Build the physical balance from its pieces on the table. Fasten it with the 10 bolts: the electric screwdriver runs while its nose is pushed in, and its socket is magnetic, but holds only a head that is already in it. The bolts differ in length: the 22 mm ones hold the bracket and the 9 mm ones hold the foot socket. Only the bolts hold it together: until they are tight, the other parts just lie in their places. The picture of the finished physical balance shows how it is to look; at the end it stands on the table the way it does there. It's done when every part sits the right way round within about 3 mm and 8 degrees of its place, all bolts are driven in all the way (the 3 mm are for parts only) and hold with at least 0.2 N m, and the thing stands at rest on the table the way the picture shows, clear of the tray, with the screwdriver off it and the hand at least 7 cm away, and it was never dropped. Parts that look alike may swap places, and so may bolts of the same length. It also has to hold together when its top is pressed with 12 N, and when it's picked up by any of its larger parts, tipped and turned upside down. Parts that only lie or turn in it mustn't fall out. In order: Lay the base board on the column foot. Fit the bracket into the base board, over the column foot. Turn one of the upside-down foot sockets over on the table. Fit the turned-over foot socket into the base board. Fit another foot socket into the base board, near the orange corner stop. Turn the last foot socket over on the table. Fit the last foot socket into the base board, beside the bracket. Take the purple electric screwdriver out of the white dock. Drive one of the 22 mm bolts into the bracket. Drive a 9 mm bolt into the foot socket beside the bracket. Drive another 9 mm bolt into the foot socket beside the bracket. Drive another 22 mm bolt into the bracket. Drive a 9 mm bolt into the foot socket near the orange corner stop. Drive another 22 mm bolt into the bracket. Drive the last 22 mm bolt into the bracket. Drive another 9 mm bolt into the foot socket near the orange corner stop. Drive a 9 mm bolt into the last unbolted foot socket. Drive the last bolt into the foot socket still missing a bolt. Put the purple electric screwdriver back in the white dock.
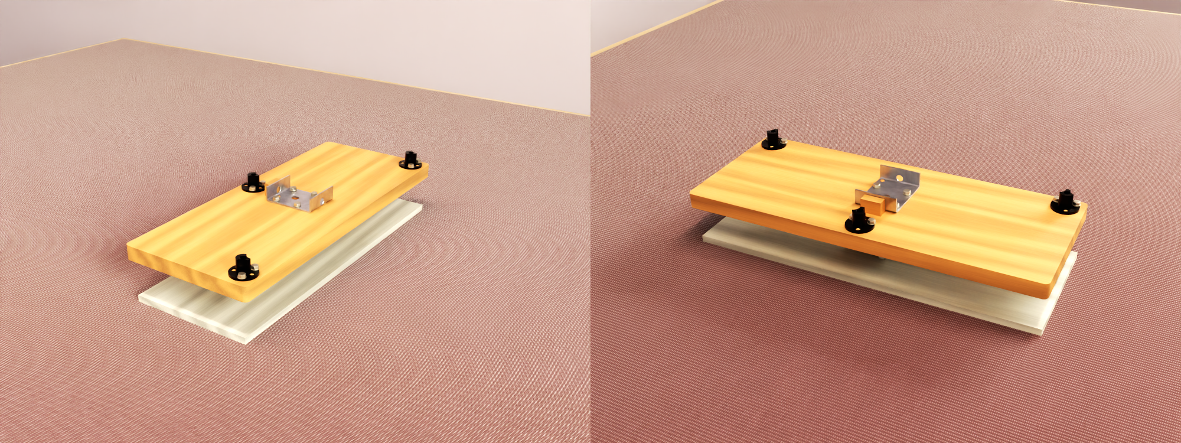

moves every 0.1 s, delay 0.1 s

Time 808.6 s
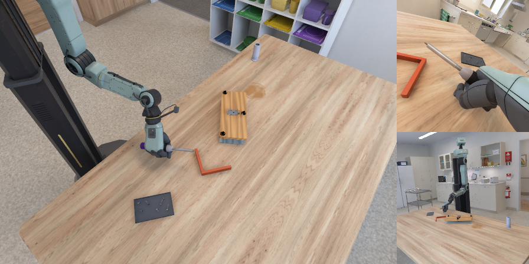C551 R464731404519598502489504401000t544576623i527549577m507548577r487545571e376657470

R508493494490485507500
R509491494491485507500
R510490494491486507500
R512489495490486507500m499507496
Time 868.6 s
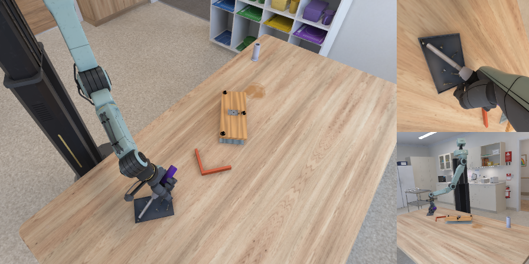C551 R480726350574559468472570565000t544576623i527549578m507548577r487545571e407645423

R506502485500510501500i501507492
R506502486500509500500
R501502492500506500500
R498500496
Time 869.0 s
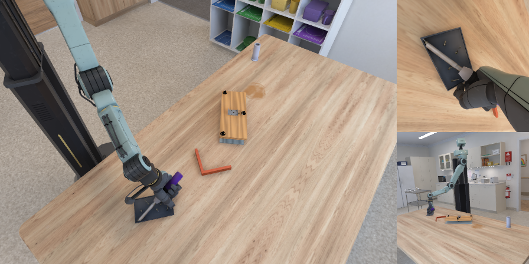C551 R482727344569560458480571568000t544576623i527549577m507548577r487545571e410642420

R497500498i501507493
R496499498500500499500r500501497
R497497496496502495500
R498495495491505491500
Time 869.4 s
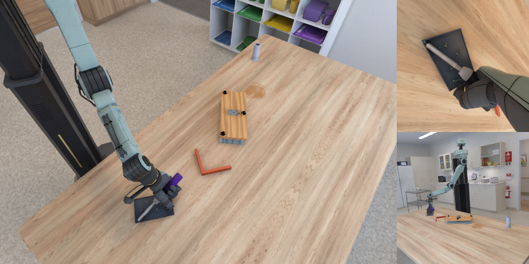C551 R482726343569557455483573567000t544576623i527549577m507548577r487545571e408644421

R498493495489507490500
R497493495489507489500
R496494496488507489500m501507496
R496493496488507489500
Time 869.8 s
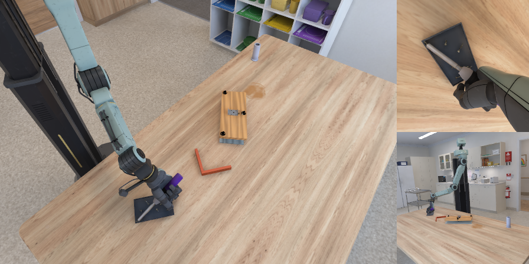C551 R481723340569538439502584554000t544576623i527549577m507548577r487545571e402650433

R496493497488506489500
R496492497488506489500
R496492497488507489500
R495493497488507489500m500506496
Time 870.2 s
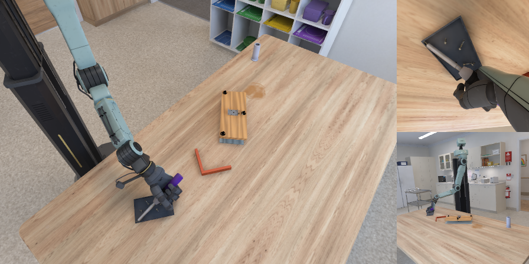C551 R480718338566516426520591537000t544576623i527549577m508548577r487545571e397654442

R495492498488507489500
R494492498488506489500
R494494499489505491500m499507496
R495494499491504492500
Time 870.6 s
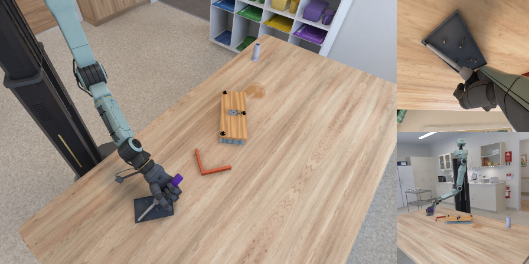C551 R478714337557494418537591519000t544576623i527549577m507548577r487545571e394656447

R496495500492503493500r499502497
R496496500494503495500
R497496500495501496500
R497496500496500496500
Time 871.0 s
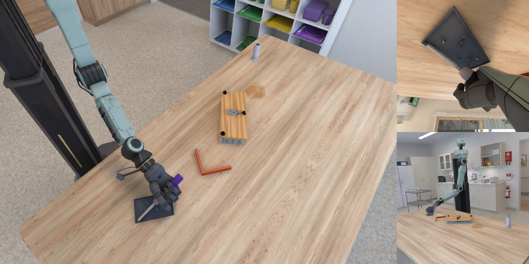C551 R477712337552482416544589508000t544576623i527549577m507548577r486545571e393657449

R496496499497501497500i500508493r500501497
R497497499497501497500m500506495
R498497500496500497500
R498497500496500497500
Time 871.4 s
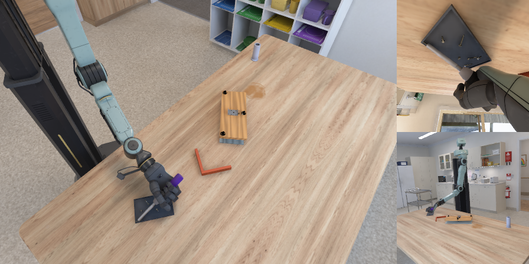C551 R477711337548476416548587503000t544576623i527549577m507548577r486545571e393657449

R497497499497501498500
R496497498498501499500r501501497
R495496497
R496497498499499500500i501507493m500507496
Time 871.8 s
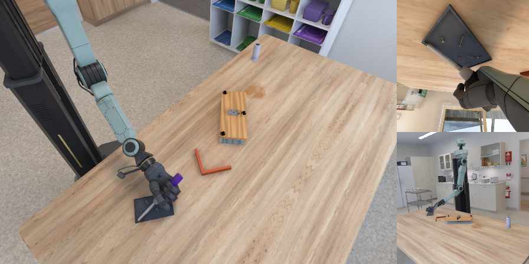C551 R475710337545473415551586500000t544576623i527549577m507548577r487545570e393657450

R498498499
R500499500499498501500r500502498
R502500500500497503500
R502501500502497504500
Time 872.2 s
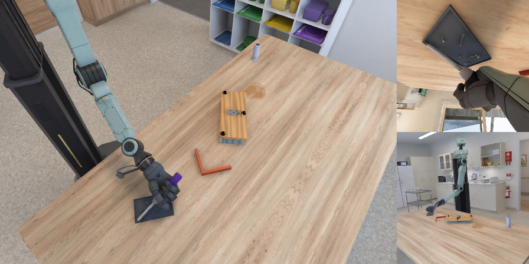C551 R476709338547473416550586501000t544576623i527549577m507548577r487545571e393657451

R502501499502498503500
R502501499502498503500
R503501500503497503500
R502502500504498503500i501507493
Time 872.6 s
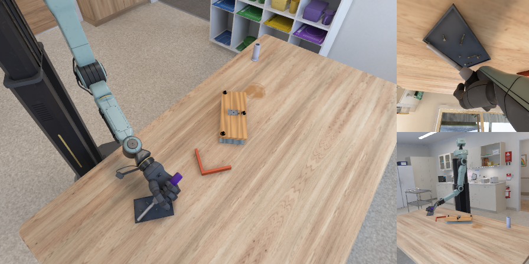C551 R477710338551478417547588505000t544576623i527549578m507548577r487545571e392657450

R503502500504497503500r499502498
R503502500505496504500
R503504500506496505500
R502504500507496506500
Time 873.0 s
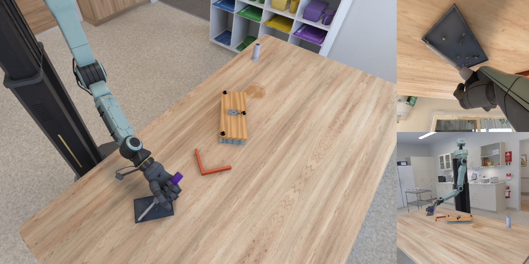C551 R478712338556487418541590514000t544576623i527549578m507548577r486545571e393657449

R503504500509495507500
R504505501511494509500r500502497
R504506501512493510500
R504507502513492511500
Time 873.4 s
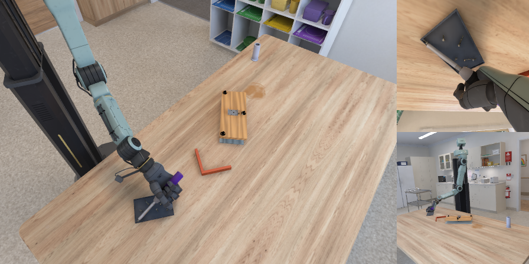C551 R480715339564506423527591530000t544576623i527549578m507548577r486545571e395656445

R504507503513492511500
R504506502513492511500
R503506503513492511500
R503505504513492510500
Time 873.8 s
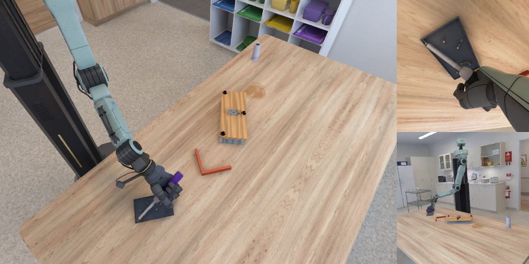C551 R482719341570530435508587549000t544576623i527549578m507548577r486545571e399653437

R503506505513492510500
R504506504513491511500
R503506505513491511500
R503505506513491510500
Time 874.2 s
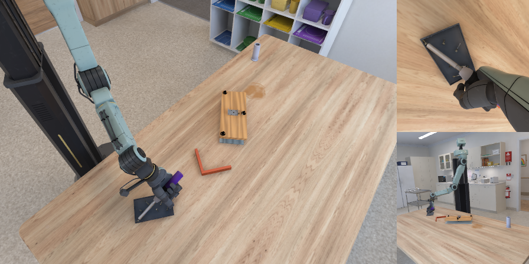C551 R482723343570551451489577563000t544576623i527549578m507548577r486545571e406647426

R502503505509494507500
R501499502504497504500r501502497
hold
hold
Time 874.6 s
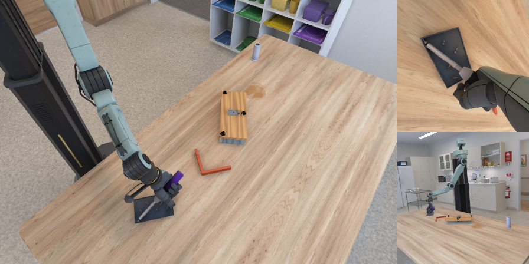C551 R483724345569559459480570568000t544576623i527549578m507548577r487545571e409643421

hold
hold
Rr499502497
hold
hold
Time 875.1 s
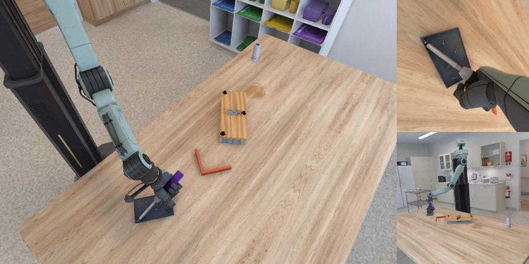C551 R483724345569559459480570568000t544576623i527549578m507548577r487545571e409643420

hold
hold
hold
hold
hold
hold
hold
Rm500506495
hold
hold
hold
hold
hold
hold
hold
hold
Rm500507496
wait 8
Rr500502497
hold
hold
hold
Ri500507492
hold
hold
hold
R497496507497496499500
R493491517493490498500
